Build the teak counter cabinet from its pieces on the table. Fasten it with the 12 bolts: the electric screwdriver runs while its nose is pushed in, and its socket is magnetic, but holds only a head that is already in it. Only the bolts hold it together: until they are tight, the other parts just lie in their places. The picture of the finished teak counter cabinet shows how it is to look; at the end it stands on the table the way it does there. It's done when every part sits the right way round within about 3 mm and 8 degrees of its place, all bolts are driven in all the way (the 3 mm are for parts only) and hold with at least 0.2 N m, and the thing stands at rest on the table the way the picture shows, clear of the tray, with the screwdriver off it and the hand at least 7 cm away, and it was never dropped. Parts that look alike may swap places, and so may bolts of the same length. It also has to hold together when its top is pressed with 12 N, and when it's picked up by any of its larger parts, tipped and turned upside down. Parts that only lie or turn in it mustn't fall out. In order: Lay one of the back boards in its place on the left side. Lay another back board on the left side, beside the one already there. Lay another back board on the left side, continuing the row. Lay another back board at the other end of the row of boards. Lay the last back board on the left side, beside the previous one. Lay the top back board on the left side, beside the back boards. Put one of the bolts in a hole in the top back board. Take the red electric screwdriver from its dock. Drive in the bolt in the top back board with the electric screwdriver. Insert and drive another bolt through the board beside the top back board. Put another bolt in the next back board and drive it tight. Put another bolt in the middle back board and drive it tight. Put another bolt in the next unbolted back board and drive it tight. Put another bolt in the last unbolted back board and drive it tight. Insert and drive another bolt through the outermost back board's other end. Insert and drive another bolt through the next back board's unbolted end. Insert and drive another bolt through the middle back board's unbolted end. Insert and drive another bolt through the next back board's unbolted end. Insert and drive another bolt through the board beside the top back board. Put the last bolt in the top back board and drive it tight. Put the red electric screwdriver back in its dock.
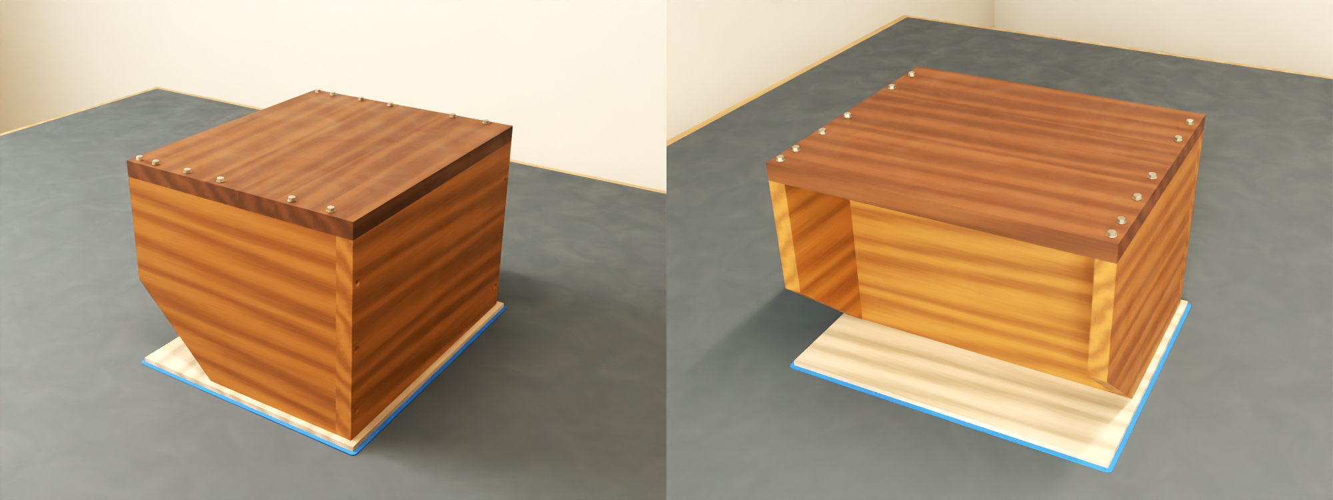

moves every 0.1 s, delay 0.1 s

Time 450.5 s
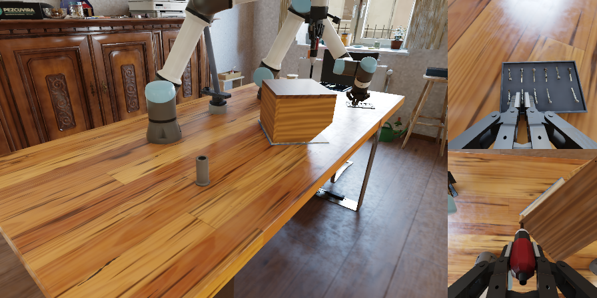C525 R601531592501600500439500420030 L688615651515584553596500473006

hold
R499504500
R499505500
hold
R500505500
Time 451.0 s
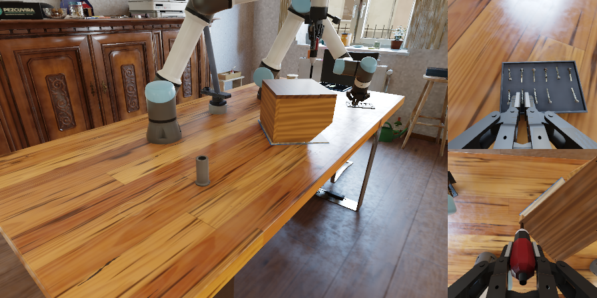C525 R601532592501600500439500420030 L688615651515584552596500473006

hold
R500505500
hold
R500505500
hold
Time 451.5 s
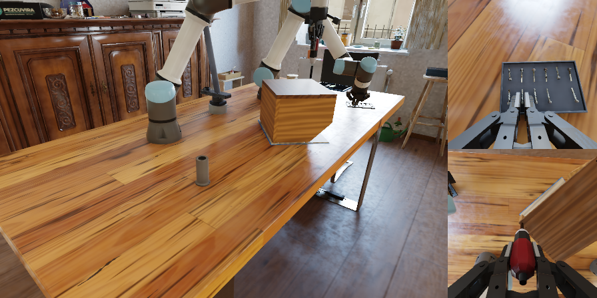C525 R601532592501600500439500420030 L688615651515584552596500473006

R500505500
R499505500500501500500
hold
R500505500
hold
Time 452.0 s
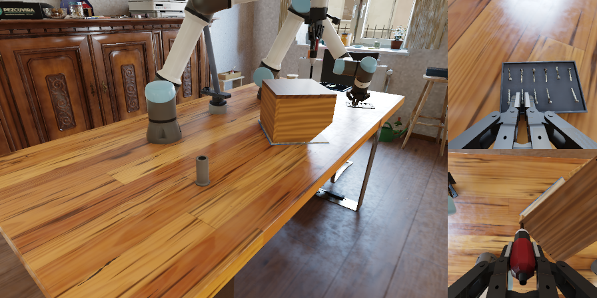C525 R601532592501600500439501421030 L688615651515584552596500473006

hold
hold
R500505500
hold
R500505500
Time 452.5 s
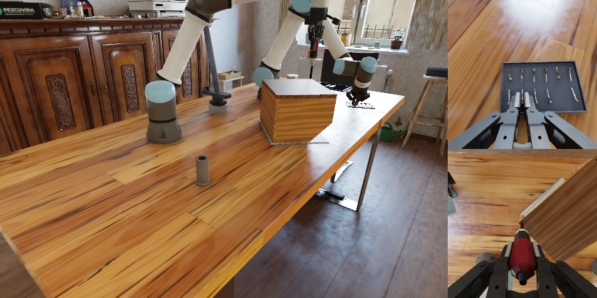C525 R601532592501600500439501421030 L688615651515584552596500473006

hold
R500505500
hold
R500505500
hold
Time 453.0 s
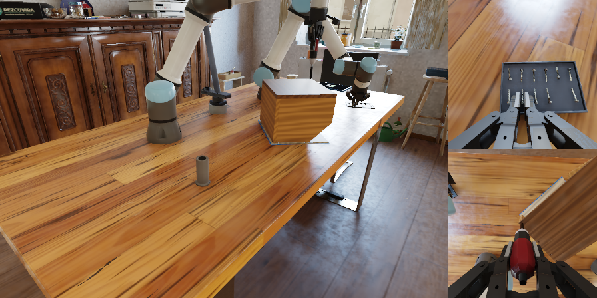C525 R601533592501600500439501421030 L688615651515584553596500473006

R500505500500501501500
hold
R500506500
hold
hold
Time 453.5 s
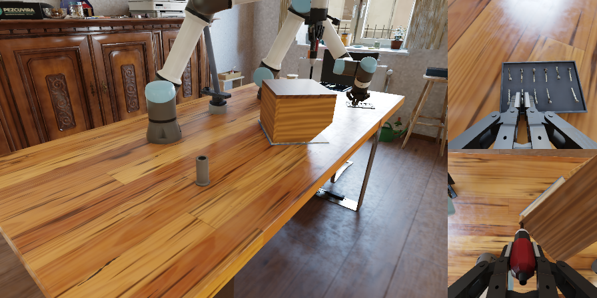C525 R601533592501600500438500421030 L688615651515584553596500473006

hold
hold
R500499500500500500500
hold
hold
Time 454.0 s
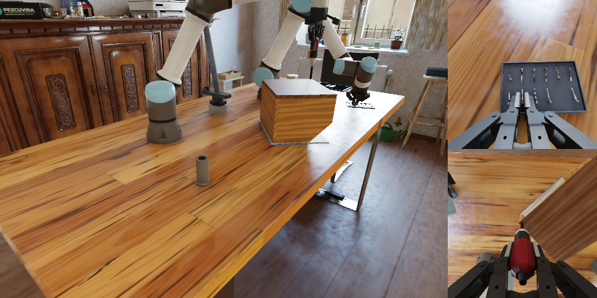C525 R601532592501600500438501421030 L688615651515584553596500473006

hold
hold
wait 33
L500499500
R500500500 L500497500
R500496499500499500500 L499493499
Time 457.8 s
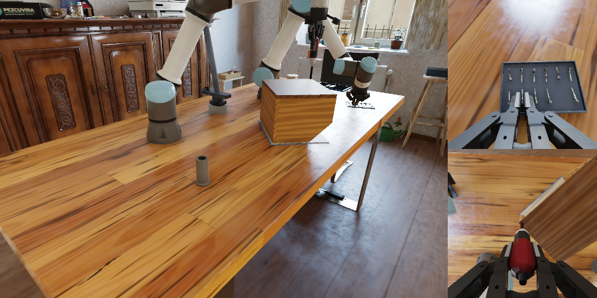C525 R601532592501600500438501421030 L688614651515584553596500473006

R499490499 L495488496498500500500
R495484496 L490484493496500501500
R490482491 L484480489494499502500
R484484483 L477477484491499502500
R478485477 L471477479489499502500
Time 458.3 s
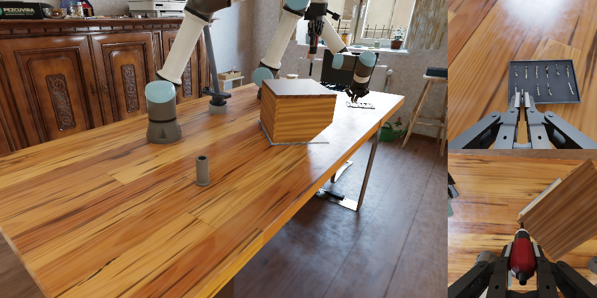C525 R599527590501600500439501421030 L684608648514587548596499473006

R472486471500500501500 L466477476487499503500
R467489467 L462477475486499504500
R466491465 L462477476486499504500
R466491465 L462477477486499504500
R467491466499499501500 L461476476486499504500
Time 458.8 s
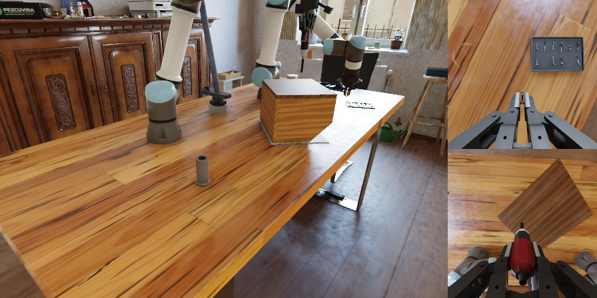C525 R584521575500600501439501421030 L666595636510596528597497474006

R472493472 L462477476486499504500
R478494477 L462476475486499504500
R485495484 L462477476486499504500
R491496490 L462478476486499504500
L463477476486499504500
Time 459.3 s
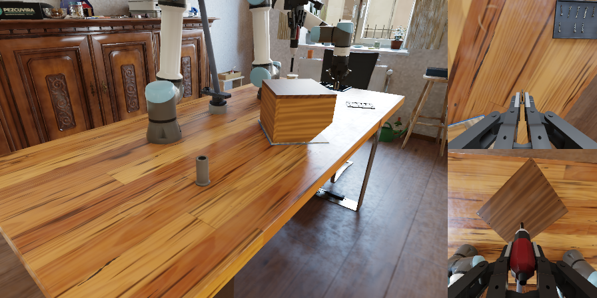C525 R571518561500600500440500420030 L647584624505600505597497477006

R499499499 L463476476486499504500
L462477475485499505500
L462478475486500505500
L461477474486499504500
L462477474486499504500
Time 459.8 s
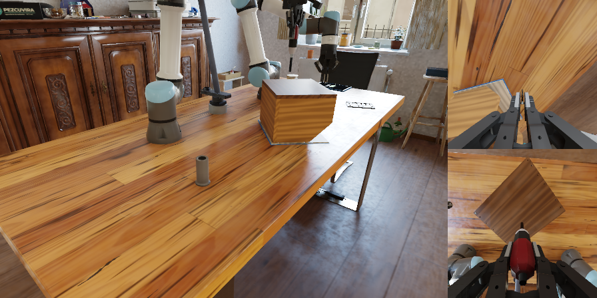C525 R569518559499600500440499420030 L624570610498597477598497479006

L464476475485500505500
L466477477486500505500
L467481479487499504500
L470487482489499503500
L475493486491500503500
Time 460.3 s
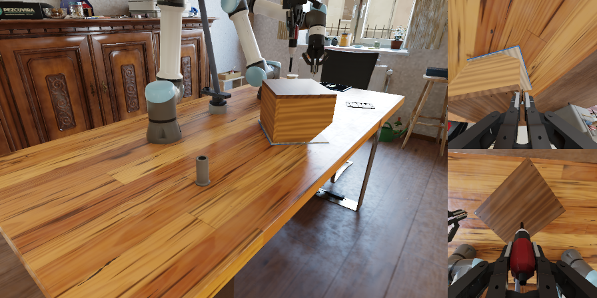C525 R569518559499600500440499420030 L605559597492589455598499481006

L483500490493500502500
L491506494496500501500
L496507497498500501500
L499507499
L500505500
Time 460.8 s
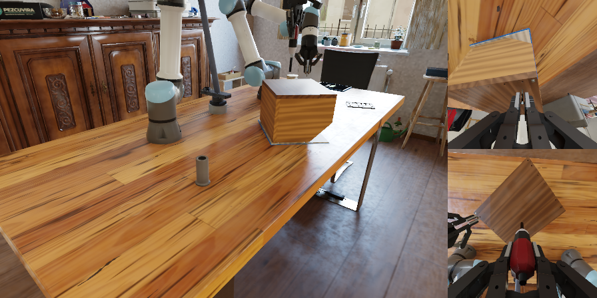C525 R569518559499600500440499420030 L597558592490584446598500482006

hold
hold
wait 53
L501502501
L502503503500501499500
L502503504
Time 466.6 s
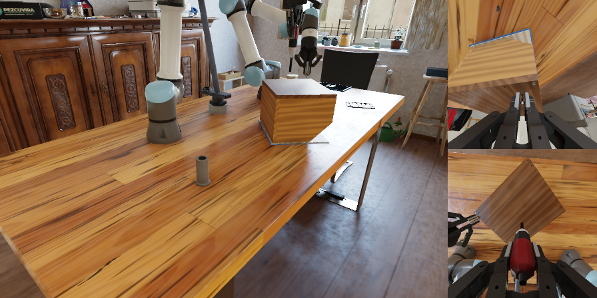C525 R569518559499600500440499420030 L597560592490583446598500482006

L500503504501500500500
hold
L500502501
hold
L500500500
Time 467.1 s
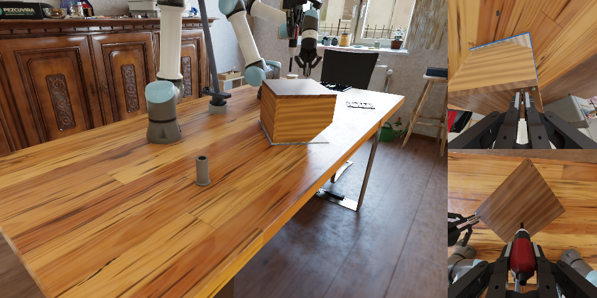C525 R569518559499600500440499420030 L597562594490584446598500481006

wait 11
L500501500
L500503500499500500500
L500503499
hold
L500503498
L500502498
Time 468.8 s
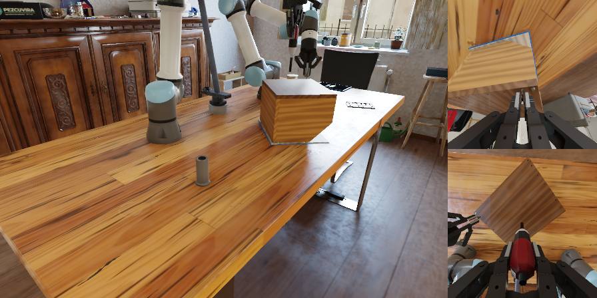C525 R569518559499600500440499420030 L597562594490583445598499481006

hold
L499501499
L500502500495500501500
L500502501490500502500
L500502502487500503500
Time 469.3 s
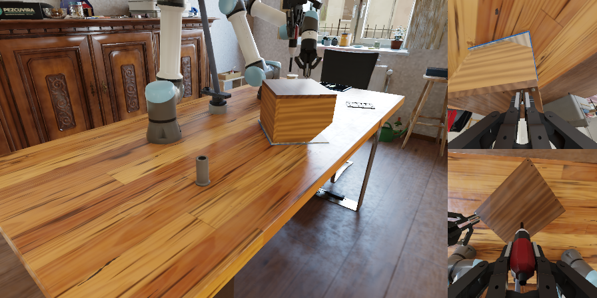C525 R569518559499600500440499420030 L597563594489582444598500481006

L500502502486500503500
L500502502485500503500
L500501502486500503500
L500501501491500502500
hold
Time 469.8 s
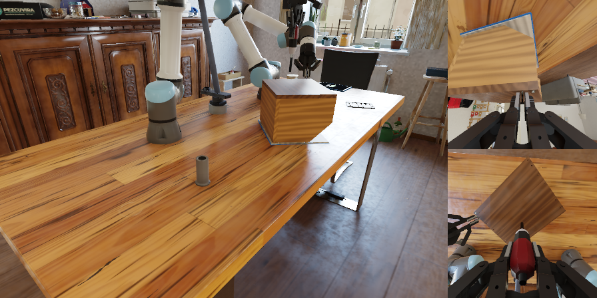C525 R569518559499600500440499420030 L597563595486565425598500481006

L500500500
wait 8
L500501500
L500502500
L500502500
L500502500
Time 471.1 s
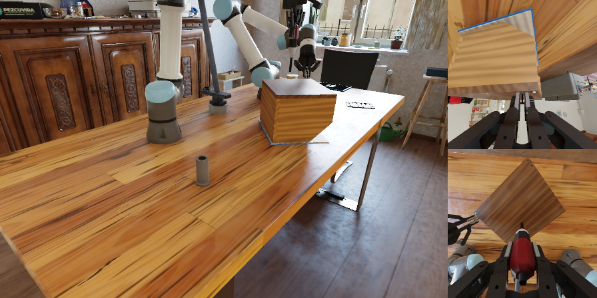C525 R569518559499600500440499420030 L597564595485563423598500481006

L500503500
L500503500500500500500
hold
L500502500
hold
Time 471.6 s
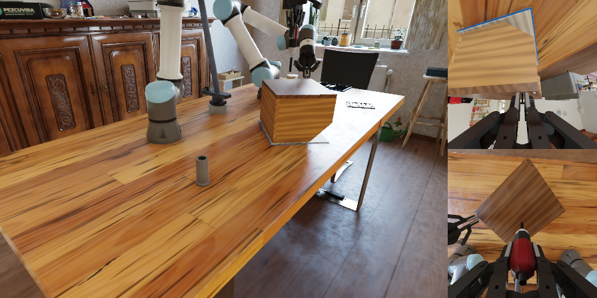C525 R569518559499600500440499420030 L597564595485562423598499481006

hold
hold
hold
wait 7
L500501500
L500501500501500500515
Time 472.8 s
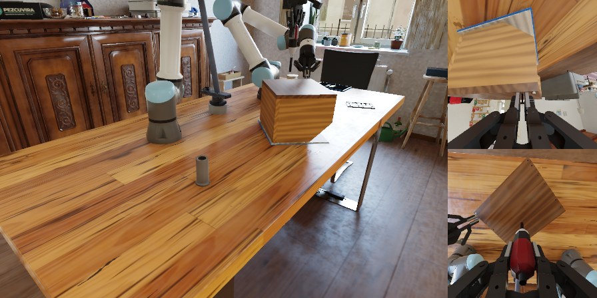C525 R569518559499600500440499420030 L597564595485562423598499481006

L500501501500500500507
hold
hold
hold
hold
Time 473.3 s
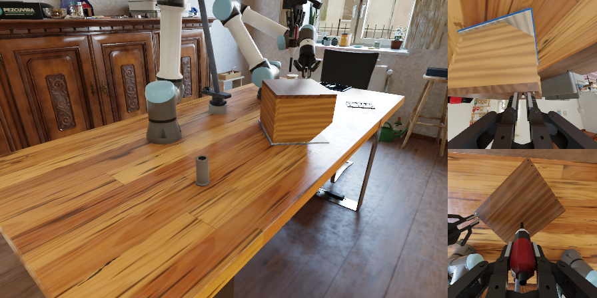C525 R569518559499600500440499420030 L597564595485562423598499481013

hold
hold
hold
hold
hold
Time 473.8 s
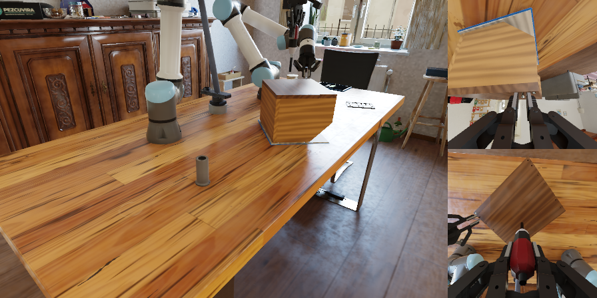C525 R569518559499600500440499420030 L597564595485562423598499481013

hold
hold
hold
hold
hold
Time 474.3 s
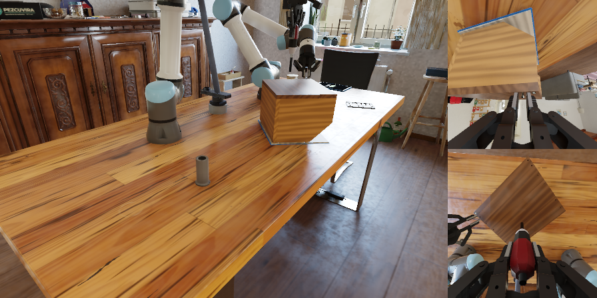C525 R569518559499600500440499420030 L597564595485562423598499481013

hold
hold
hold
hold
hold
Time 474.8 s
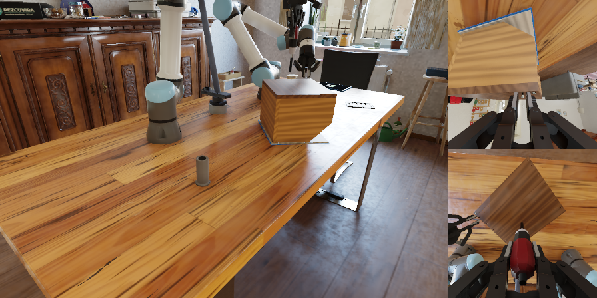C525 R569518559499600500440499420030 L597564595485562423598499481013

hold
hold
hold
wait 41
R502499502 L500500500
R505500505 L501497501
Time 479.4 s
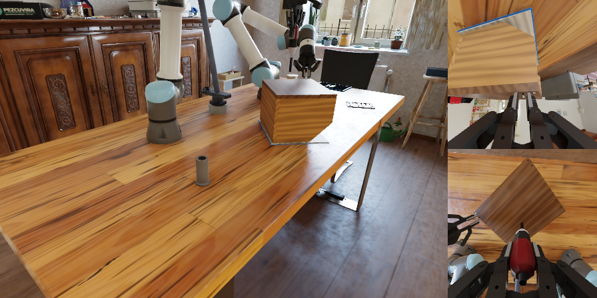C525 R569518559499600500440499420030 L597564595485562423598499481013

R509500510 L503495503502500500500
R514500516 L507494506503500499500
R519501522 L513497510506500499497
R524502526 L519501513509500498500
R529502531 L526507516512500498500
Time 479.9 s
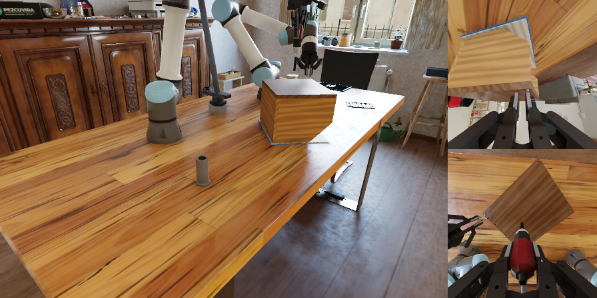C525 R576518567499600499440499420030 L601562599486567427598500481010

R531503534 L534513520515500497500
R530505533 L538517521517500497500
R528506532 L542519522518500496500
R525509527 L542520522519500496500
R519510521 L541520523519500496500
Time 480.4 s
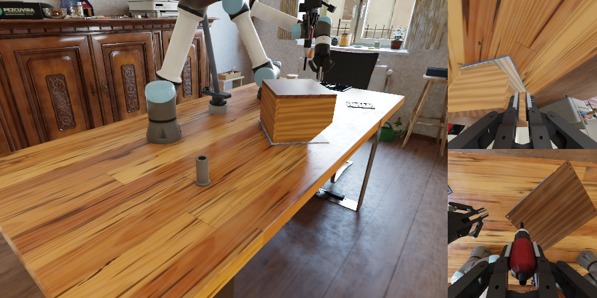C525 R592521585499600499440499420030 L621570610490585449598500480010

R514512516 L542520523519500495500
R509511509 L542520522519500495500
R506510504 L542521522519500495500
R502507502 L543521523519500495500
R500505501 L543520523519500495500
